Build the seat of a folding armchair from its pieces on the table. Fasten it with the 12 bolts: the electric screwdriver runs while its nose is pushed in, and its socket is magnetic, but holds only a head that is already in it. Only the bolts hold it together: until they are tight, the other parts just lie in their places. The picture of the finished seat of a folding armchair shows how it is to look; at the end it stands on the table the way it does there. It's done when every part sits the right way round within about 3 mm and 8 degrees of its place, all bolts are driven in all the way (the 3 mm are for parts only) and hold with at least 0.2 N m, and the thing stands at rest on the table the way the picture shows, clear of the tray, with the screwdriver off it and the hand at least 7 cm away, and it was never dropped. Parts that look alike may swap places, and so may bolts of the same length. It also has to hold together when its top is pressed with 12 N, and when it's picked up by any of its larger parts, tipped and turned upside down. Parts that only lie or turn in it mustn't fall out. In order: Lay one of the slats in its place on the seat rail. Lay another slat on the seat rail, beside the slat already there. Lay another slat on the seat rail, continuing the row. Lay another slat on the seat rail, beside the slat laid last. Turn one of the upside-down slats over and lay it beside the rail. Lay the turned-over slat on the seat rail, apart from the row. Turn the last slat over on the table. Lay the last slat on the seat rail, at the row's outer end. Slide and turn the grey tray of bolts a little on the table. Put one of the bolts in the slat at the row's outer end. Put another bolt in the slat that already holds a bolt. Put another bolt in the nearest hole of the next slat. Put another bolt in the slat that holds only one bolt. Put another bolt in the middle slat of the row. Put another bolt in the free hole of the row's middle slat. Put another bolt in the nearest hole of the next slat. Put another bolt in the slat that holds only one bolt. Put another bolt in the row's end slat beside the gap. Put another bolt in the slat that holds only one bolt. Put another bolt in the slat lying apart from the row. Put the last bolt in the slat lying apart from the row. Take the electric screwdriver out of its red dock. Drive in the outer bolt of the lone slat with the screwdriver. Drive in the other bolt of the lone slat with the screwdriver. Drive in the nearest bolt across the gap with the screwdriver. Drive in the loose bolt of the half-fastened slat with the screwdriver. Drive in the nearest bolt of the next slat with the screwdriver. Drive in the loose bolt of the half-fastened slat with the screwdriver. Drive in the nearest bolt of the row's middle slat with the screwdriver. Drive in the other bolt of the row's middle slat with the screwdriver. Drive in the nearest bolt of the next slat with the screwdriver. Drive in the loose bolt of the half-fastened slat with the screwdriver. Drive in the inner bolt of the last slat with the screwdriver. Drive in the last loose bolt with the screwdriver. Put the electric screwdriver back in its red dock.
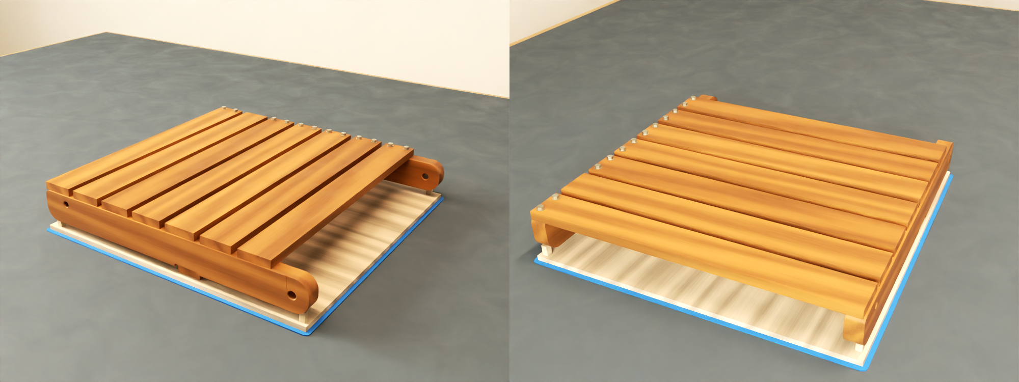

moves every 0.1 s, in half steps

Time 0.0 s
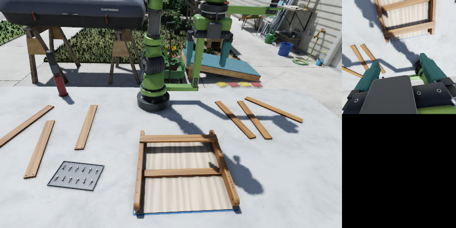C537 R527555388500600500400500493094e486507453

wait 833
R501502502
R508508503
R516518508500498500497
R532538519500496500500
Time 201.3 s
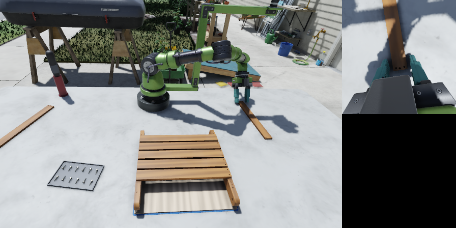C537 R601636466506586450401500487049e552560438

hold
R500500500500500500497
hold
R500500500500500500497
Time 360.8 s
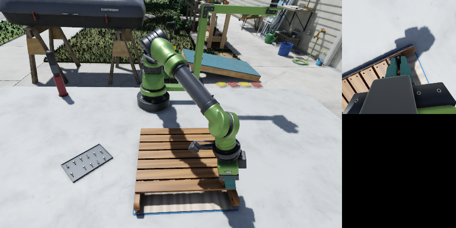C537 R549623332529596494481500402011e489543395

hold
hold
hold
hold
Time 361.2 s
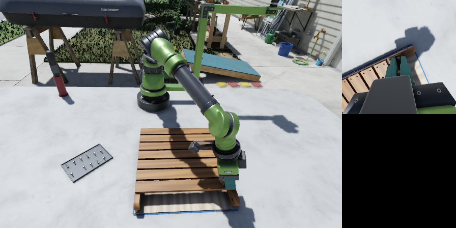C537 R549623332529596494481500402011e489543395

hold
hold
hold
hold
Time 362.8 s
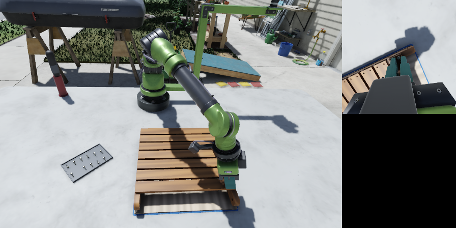C537 R549623332529596494481500402011e489543395

hold
hold
hold
hold
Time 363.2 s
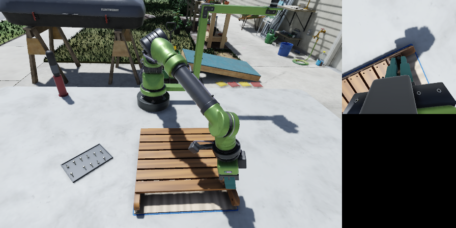C537 R549623332529596494481500402011e489543395

hold
hold
hold
hold
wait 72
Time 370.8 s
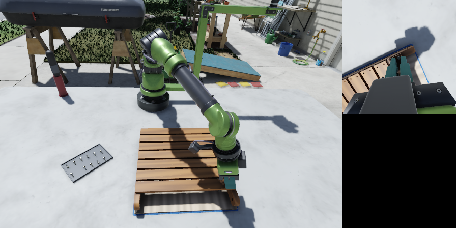C537 R549623332529596494481500402011e489543395

R500496500
R499484498
R490472498501502502500
R468468501502504510500
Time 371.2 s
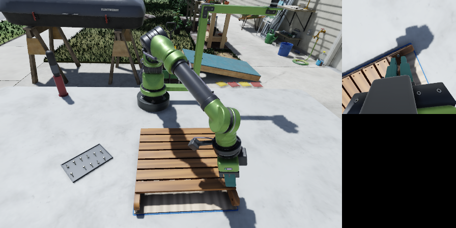C537 R547619332528596494480500402011e489542395

R438472502504508520500e491478515
R411482505507514532500
R392490506513518540500
R385494509514520544500
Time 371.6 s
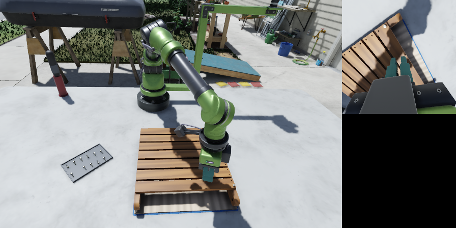C537 R527616333504600499469500405011e488538398

R378498510515520546500
R378502514517520547500
R380506520521522545500
R383506527523522545500
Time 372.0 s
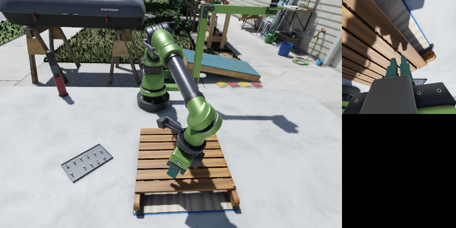C537 R502616336472595514455500411011e491539398

R384506529523520545500
R388510532524520542500
R390510533526520541500
R392508537527520539500
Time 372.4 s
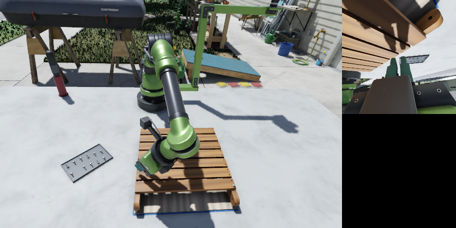C537 R478618343450578536442500419011e492544394

R393508540529520538500
R395512540528520536500
R400516540528518531500
R401520544527516528500e475546478
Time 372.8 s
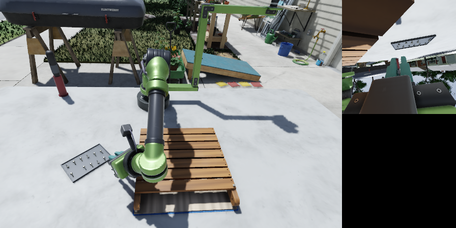C537 R456621352440555558431501428011e491554389

R409528542523514523500
R423538534515508515500
R443540524508504510500
R467538514
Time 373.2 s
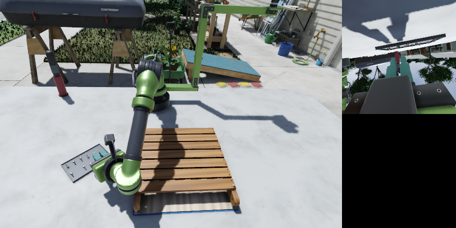C537 R441628359439542567427500432011e485562386

R485528506
R496514502
hold
hold
hold
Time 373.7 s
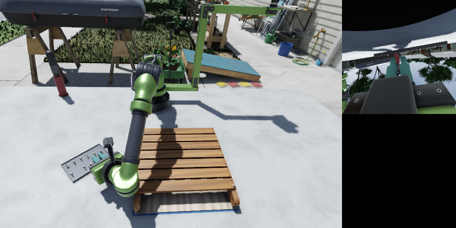C537 R440631359438542566427500432011e483564385

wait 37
R500502500
R498506501
R496512500
R496514500
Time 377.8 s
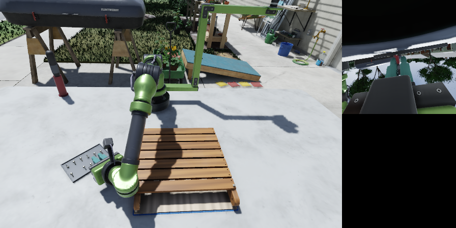C537 R439632359438542566427500432011e483565385

R498514501
R500510500
hold
hold
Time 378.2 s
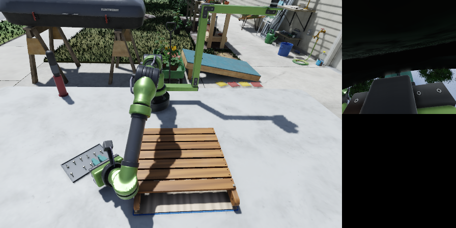C537 R439634359438542566427500432011e483566385

R500500500500500500489
hold
hold
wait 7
R502498499
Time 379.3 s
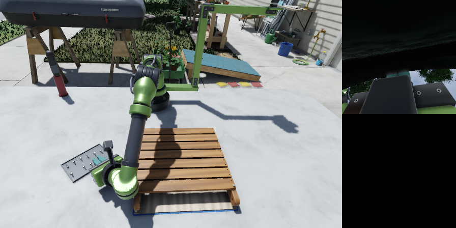C537 R439634359438542566427500432006e483566385

R504490498
R507478497
R525462492499502498500
R548454484496506495500
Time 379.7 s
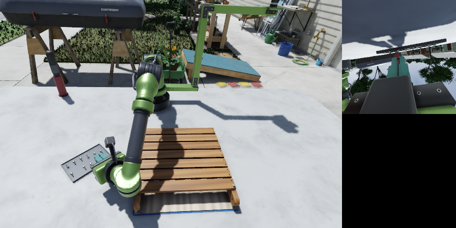C537 R443628358439543567426500433006e484564385

R572454476487512490500
R591462473480520484500
R601470473472526479500
R604478474467530479500
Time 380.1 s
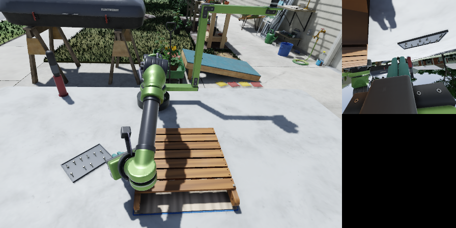C537 R463621352456561566417499445006e489560387

R605480471465532480500
R605482471461534479500e492466512
R603482472460534482500
R604482474459534485500
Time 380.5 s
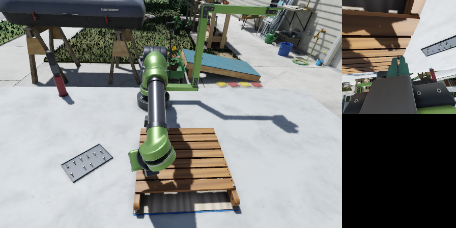C537 R485617346480582553406499467006e489552390

R604486478456534488500
R603488481455534491500
R603490483456536493500
R604490480456536494500
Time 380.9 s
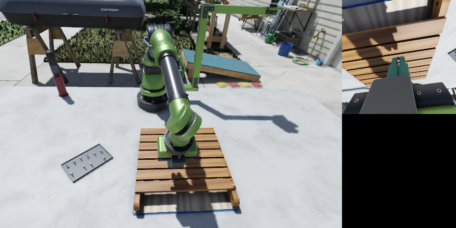C537 R507614342496596527400498492006e491539398

R603492481456534499500
R602494483455534501500
R600496486455534506500
R599498487457532507500
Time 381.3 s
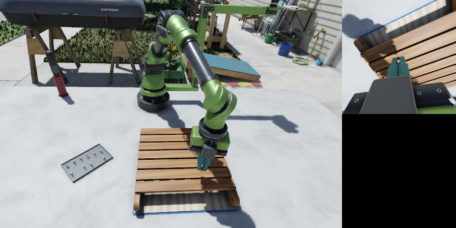C537 R529613339496600496402497518006e500531407

R596502492460530508500
R594508497464528508500
R583520502475520508500
R566530503487512505500
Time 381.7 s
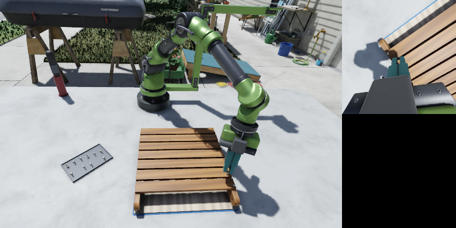C537 R548616338488596476406497535006e514532413

R539532501
R515528500
R503516501
hold
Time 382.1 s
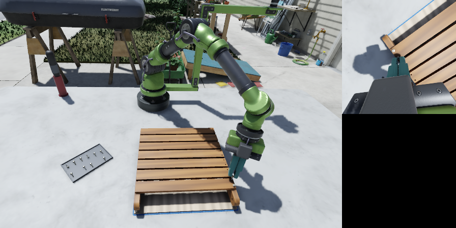C537 R551621338487596475407497536006e519536412

hold
hold
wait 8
R500500500499500498500
R500504500500500496500
